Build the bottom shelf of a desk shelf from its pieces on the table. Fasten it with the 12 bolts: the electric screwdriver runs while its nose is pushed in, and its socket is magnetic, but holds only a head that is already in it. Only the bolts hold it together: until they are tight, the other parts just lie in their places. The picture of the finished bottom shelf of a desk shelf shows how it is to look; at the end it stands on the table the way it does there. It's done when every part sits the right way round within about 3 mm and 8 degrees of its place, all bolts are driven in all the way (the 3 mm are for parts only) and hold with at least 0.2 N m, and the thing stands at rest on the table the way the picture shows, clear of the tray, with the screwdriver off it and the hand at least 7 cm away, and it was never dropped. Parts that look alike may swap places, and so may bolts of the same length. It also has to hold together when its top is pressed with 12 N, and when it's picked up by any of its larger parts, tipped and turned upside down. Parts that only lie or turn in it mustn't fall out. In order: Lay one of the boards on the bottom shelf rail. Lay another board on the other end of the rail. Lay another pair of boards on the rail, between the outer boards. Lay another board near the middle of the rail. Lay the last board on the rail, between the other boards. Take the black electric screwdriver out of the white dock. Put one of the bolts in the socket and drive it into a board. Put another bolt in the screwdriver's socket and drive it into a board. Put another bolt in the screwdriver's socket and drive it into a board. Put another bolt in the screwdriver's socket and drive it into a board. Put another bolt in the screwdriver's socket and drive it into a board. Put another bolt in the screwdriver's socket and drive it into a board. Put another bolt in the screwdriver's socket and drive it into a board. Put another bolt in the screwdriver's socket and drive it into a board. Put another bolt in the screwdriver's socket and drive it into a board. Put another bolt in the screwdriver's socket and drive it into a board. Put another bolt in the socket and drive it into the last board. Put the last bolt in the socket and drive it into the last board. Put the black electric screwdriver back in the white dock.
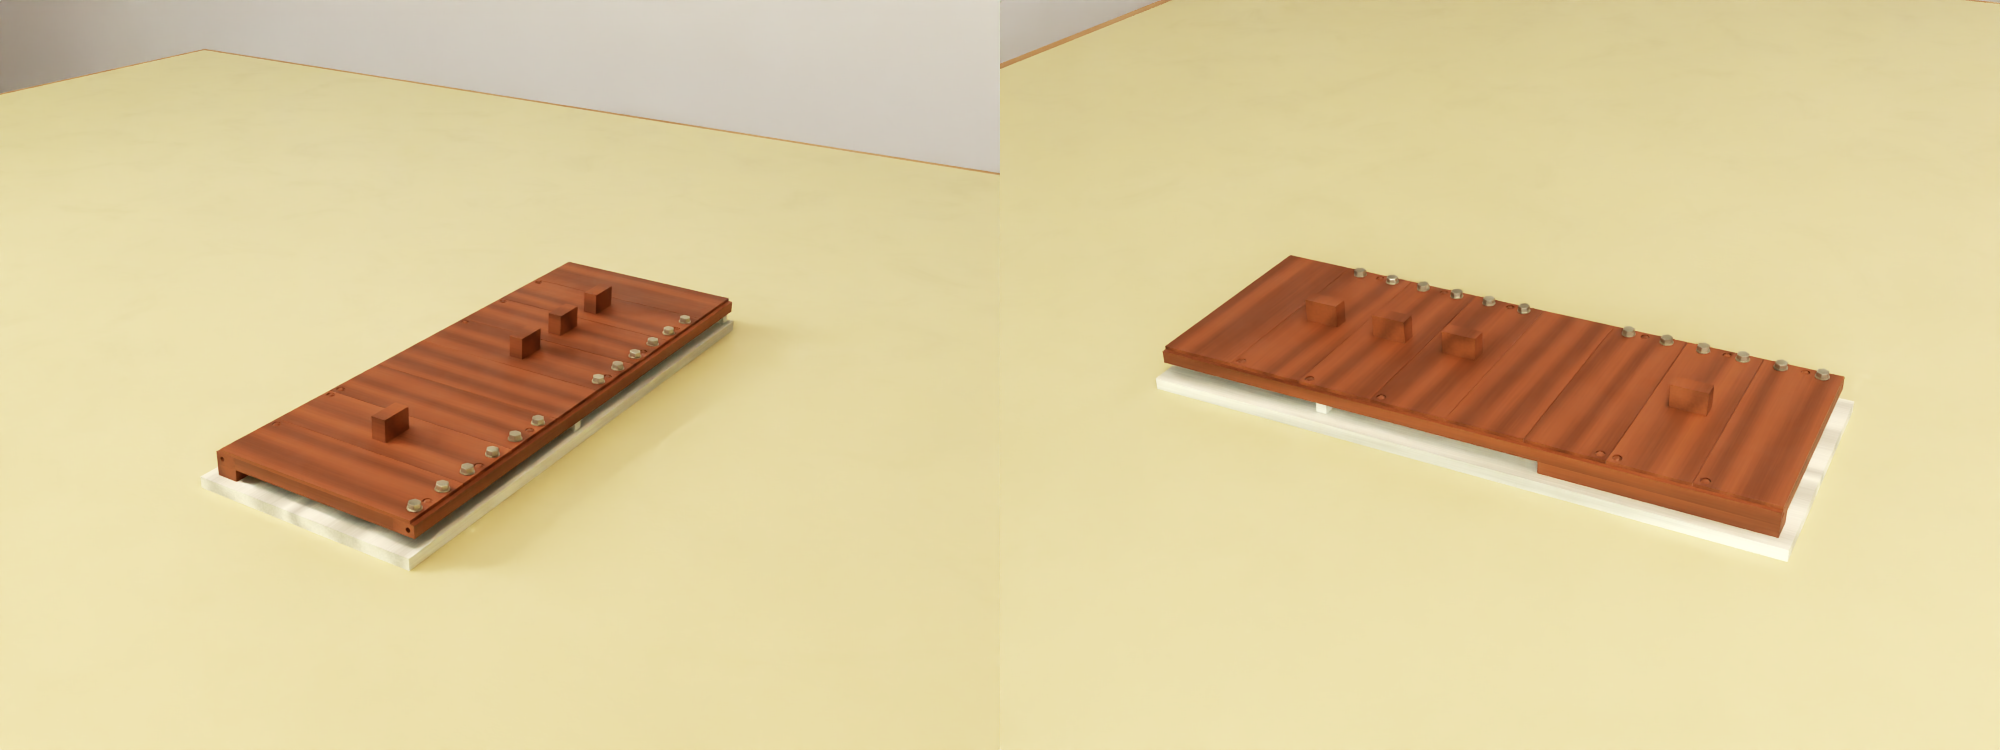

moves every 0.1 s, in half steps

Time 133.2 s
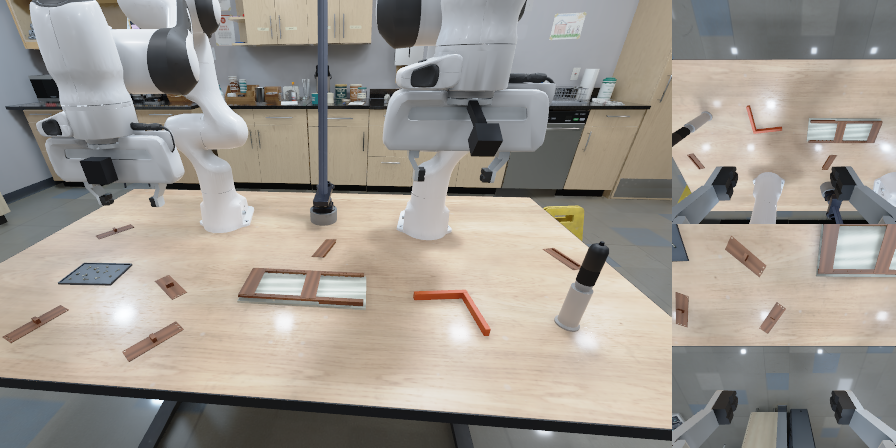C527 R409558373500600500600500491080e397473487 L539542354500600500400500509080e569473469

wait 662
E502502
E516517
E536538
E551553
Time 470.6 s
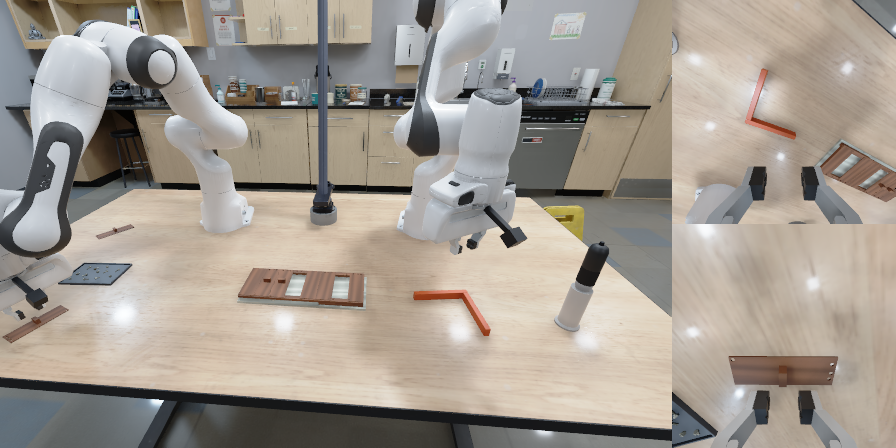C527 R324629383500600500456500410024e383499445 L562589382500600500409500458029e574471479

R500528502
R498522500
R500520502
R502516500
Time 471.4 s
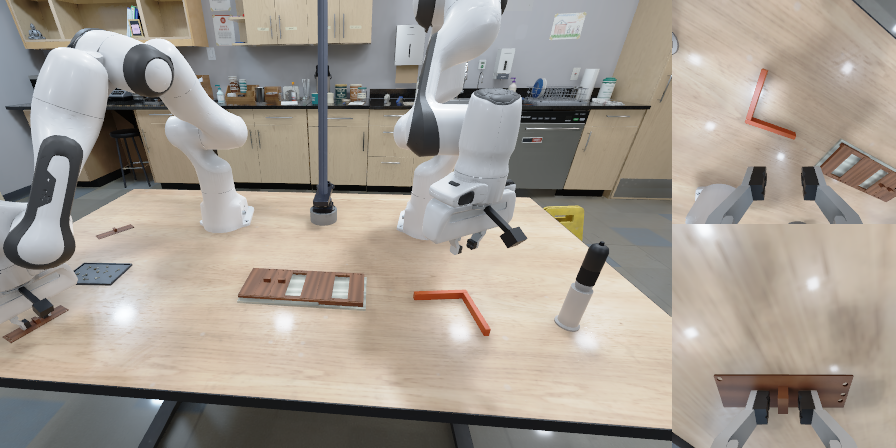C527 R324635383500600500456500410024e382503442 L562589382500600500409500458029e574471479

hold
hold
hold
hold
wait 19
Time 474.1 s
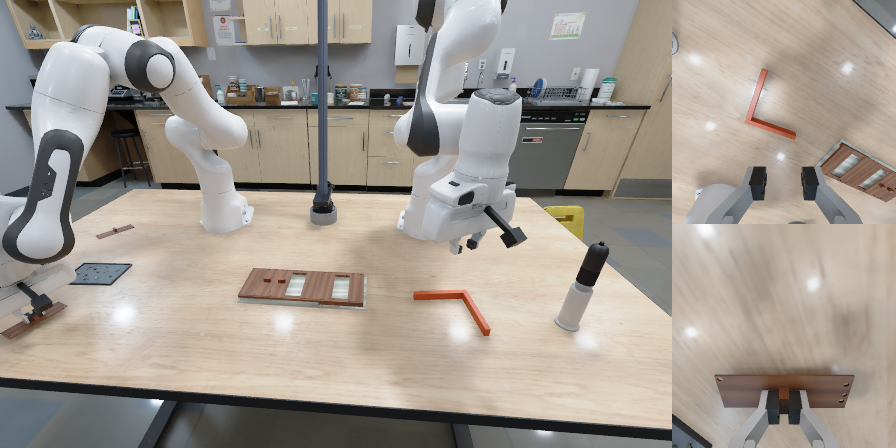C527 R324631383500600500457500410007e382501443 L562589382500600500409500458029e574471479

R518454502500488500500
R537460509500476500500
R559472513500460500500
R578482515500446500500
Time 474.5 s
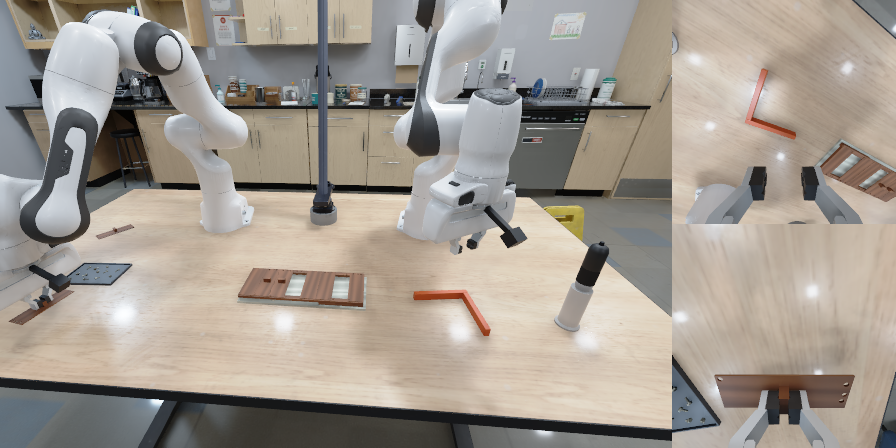C527 R334623385500600499478499402007e386493450 L562589382500600500409500458029e574471479

R596492518502436498500
R602492519500432498500
R604494521500430498500
R606498523500430498500
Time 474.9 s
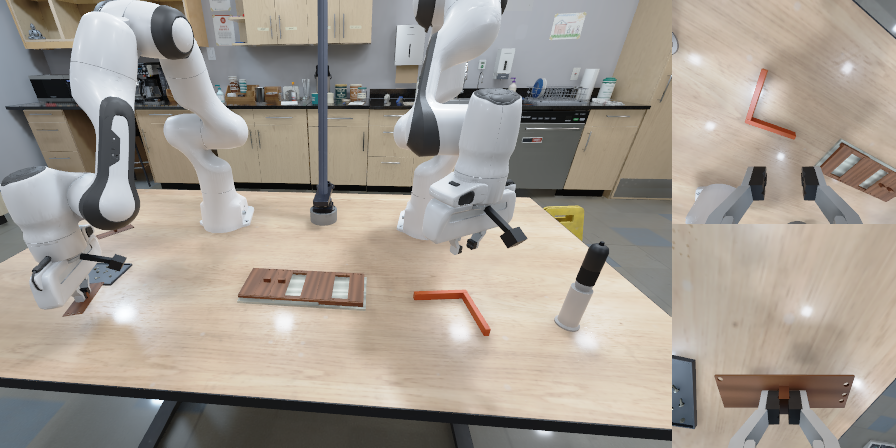C527 R355622389501600499529499404007e390487457 L562589382500600500409500458029e574471479

R604500523500432498500
R602498521500432498500
R602498519500430498500
R604500519498430498500
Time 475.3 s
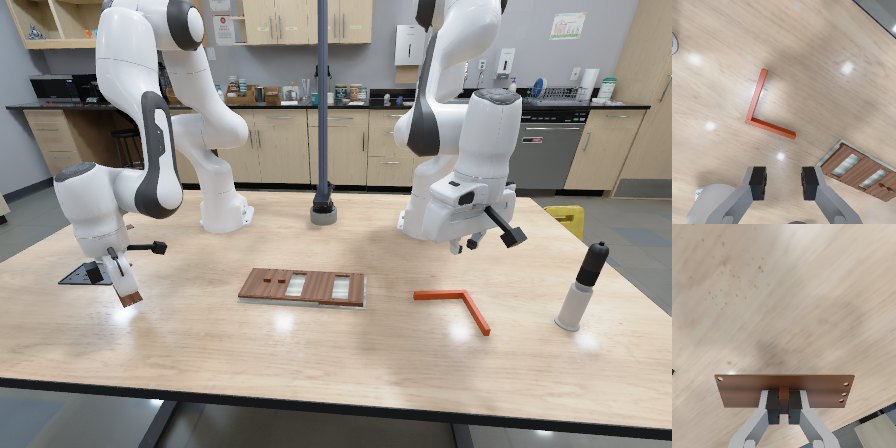C527 R377622394502600500573498432007e394483463 L562589382500600500409500458029e574471479

R606500519498430498500
R606498517498430498500
R604498517500432498500
R604496519498432498500
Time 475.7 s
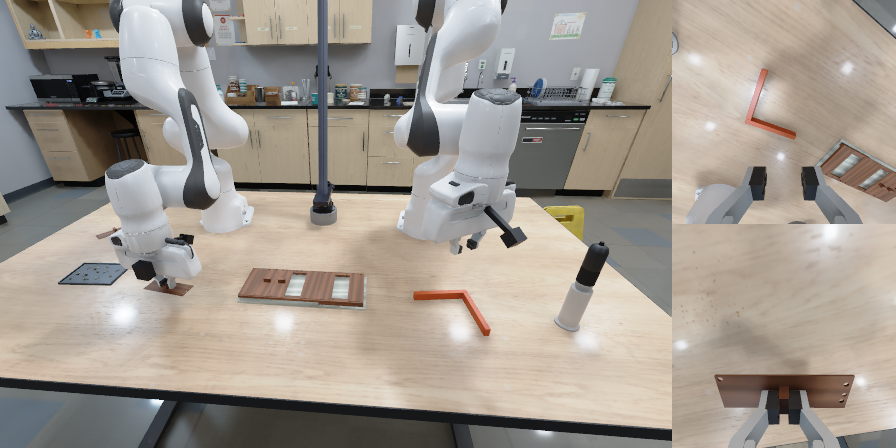C527 R400621397503600500597497477007e398481466 L562589382500600500409500458029e574471479

R606494519498430498500
R604496519498430498500
R604498517498430498500
R604498517496432496500
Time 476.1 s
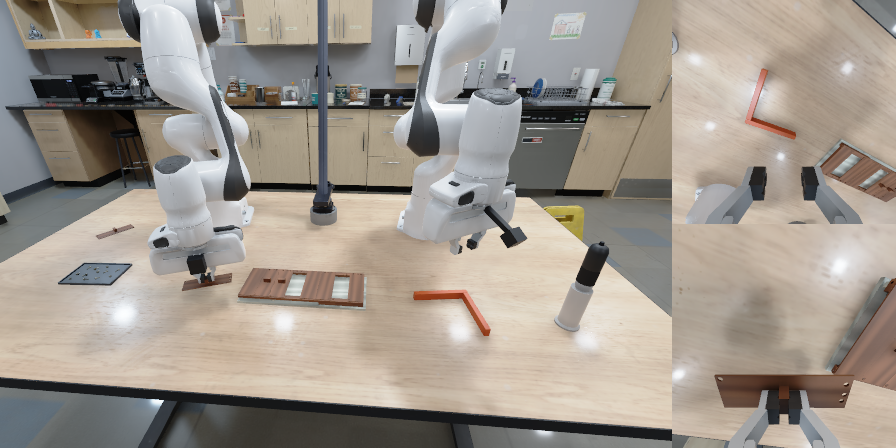C527 R422621401504600499596496529007e402480469 L562589382500600500409500458029e574471479

R604496519496432496500
R602496521496430498500
R602496521496430498500
R604496519498432498500
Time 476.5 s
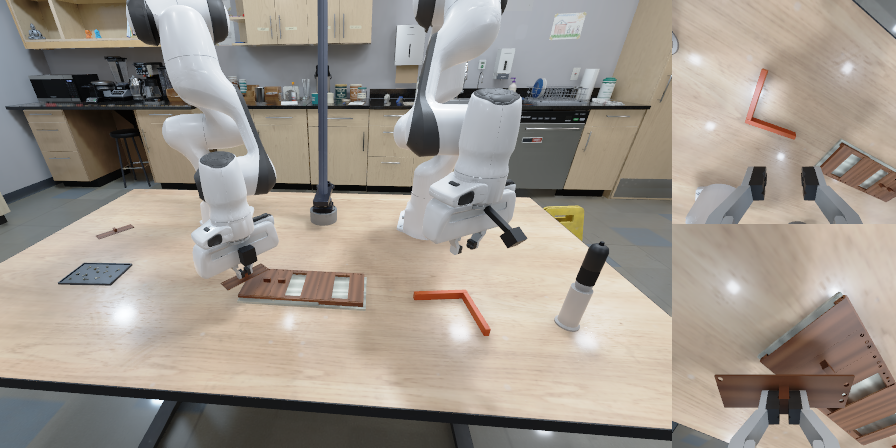C527 R444620406505600499568497573007e407480469 L562589382500600500409500458029e574471479

R604494519496432498500
R600494519496432498500
R592496518496438498500
R578500515498448498500
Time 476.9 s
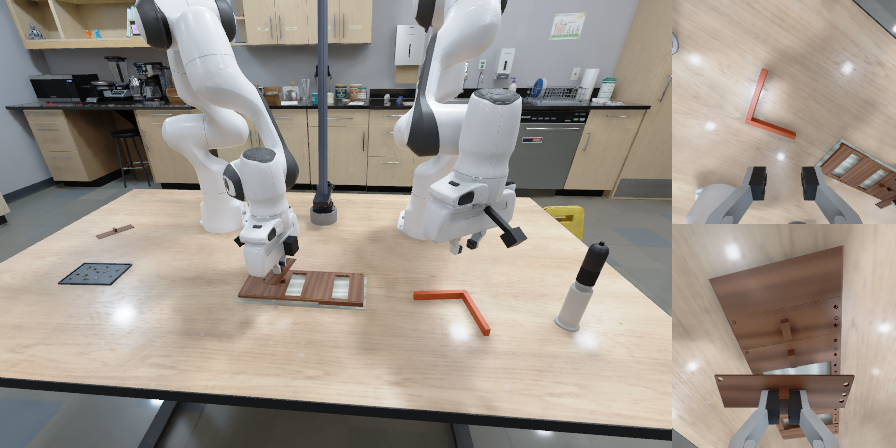C527 R464619409506600499526499596007e412482467 L562589382500600500409500458029e574471479

R557510511498462498500
R537522507498476498500
R518528504498488498500
R508524501
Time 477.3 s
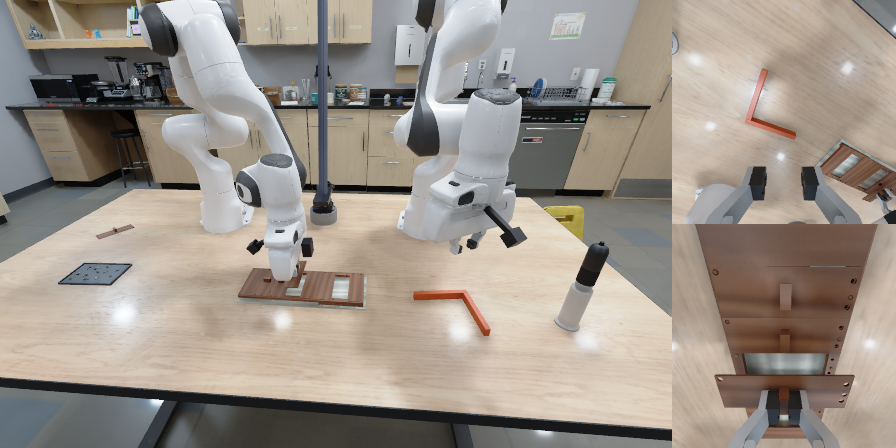C527 R471623411507600499510500599007e415486463 L562589382500600500409500458029e574471479

R502516500
hold
hold
hold
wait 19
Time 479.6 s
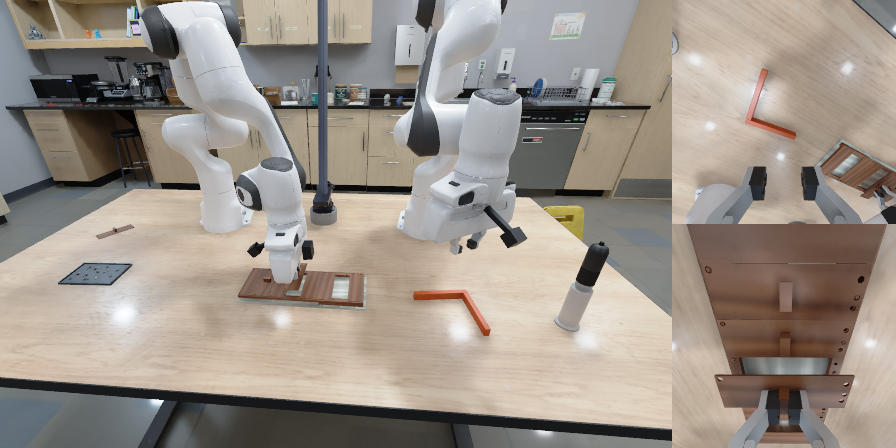C527 R471624411507600499511501599007e416487462 L562589382500600500409500458029e574471479

R500506502
R500514502
R500520502
R502522500
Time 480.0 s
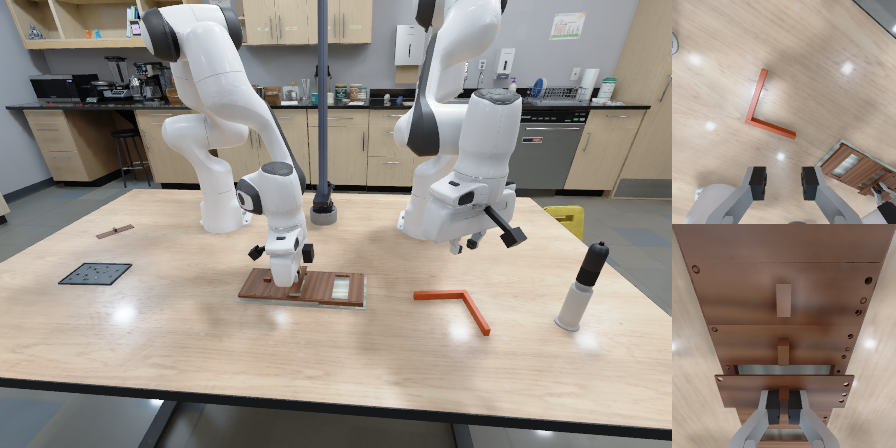C527 R471627411507600499511500599007e417488460 L562589382500600500409500458029e574471479

R502516500
R500510500
R500506498
R500506500
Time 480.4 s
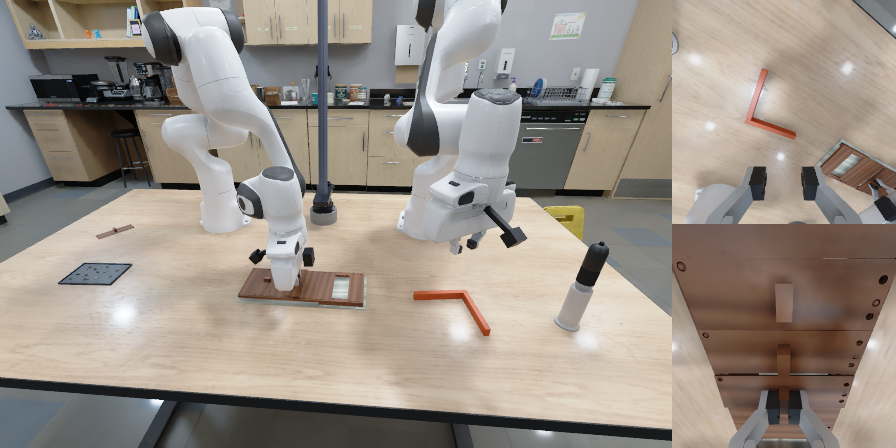C527 R471630411507600499511500599007e418490458 L562589382500600500409500458029e574471479

R500504500500500502500
R498502500500500504500
R498502500
R498502500500500504500
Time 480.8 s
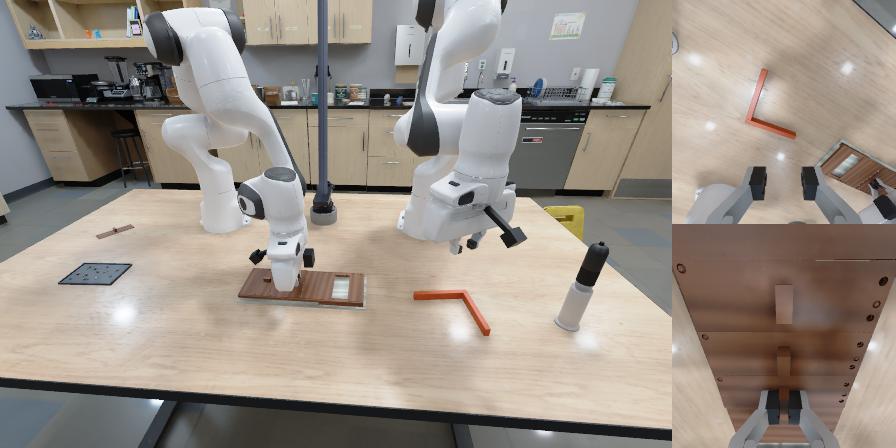C527 R471630411505600499511501599007e419490459 L562589382500600500409500458029e574471479

R498502500501500506500
R498504500501500508500
R498504500501500506500
R498504500500500504500
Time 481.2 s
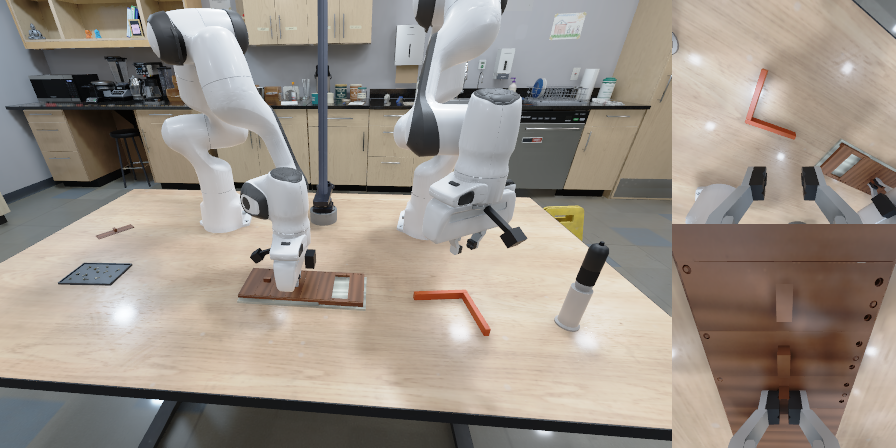C527 R471630411500600499511501599007e420490459 L562589382500600500409500458029e574471479

hold
hold
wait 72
R498502500500500500514
R498502500500500500509
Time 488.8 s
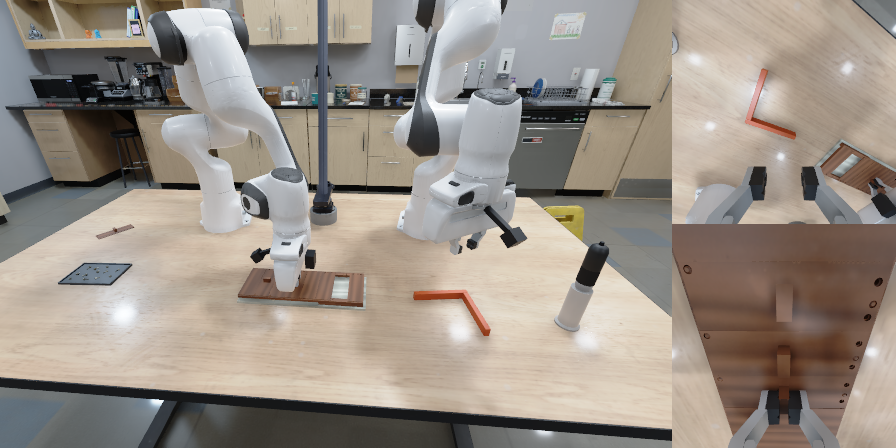C527 R471630411500600499511501599011e421490459 L562589382500600500409500458029e574471479

hold
hold
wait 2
R502496500
R502488500
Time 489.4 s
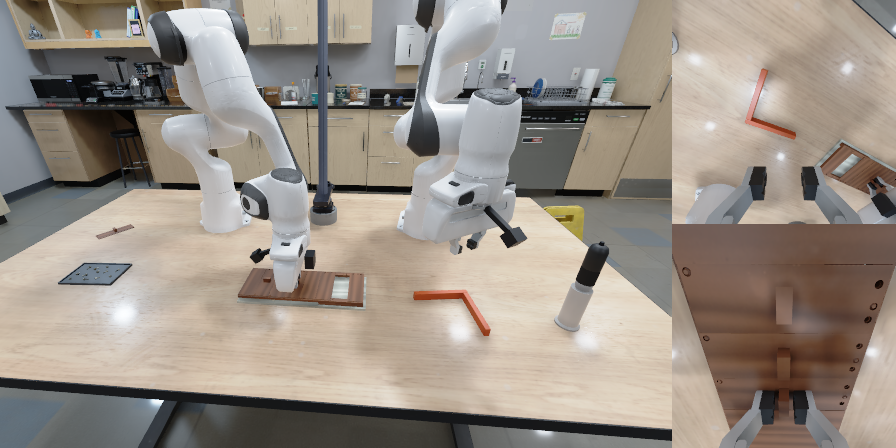C527 R471631411500600499511501599016e421490459 L562589382500600500409500458029e574471479

R500476500500502500500
R494464503500504500500
R482458506500510500508
R463464511500518500500
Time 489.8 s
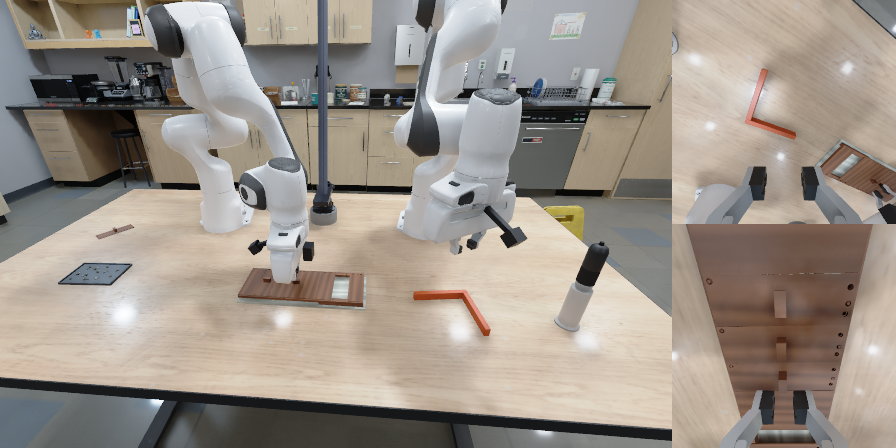C527 R469624411500600499514501599016e417486464 L562589382500600500409500458029e574471479

R441474519502530500500
R420488529502542500500
R407496532500550502500
R400498531500552502500
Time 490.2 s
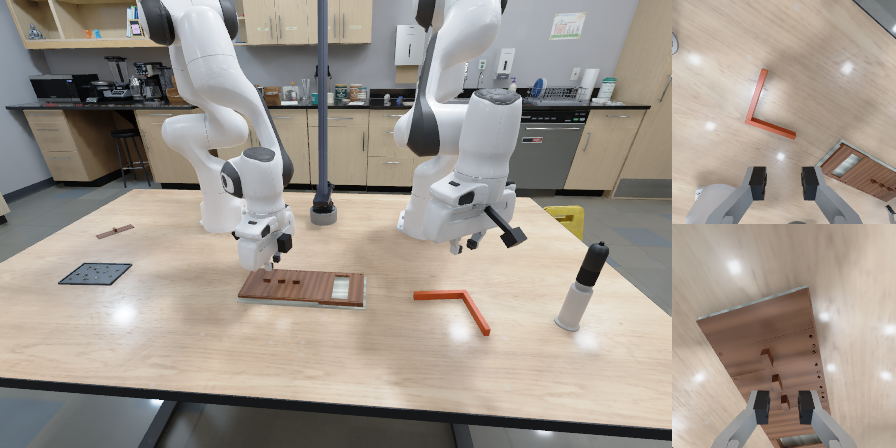C527 R454620417500600499541501591024e411480472 L562589382500600500409500458029e574471479

R398496523500554500500
R393496514502556500500
R392496504502556500500
R391498492500556502500
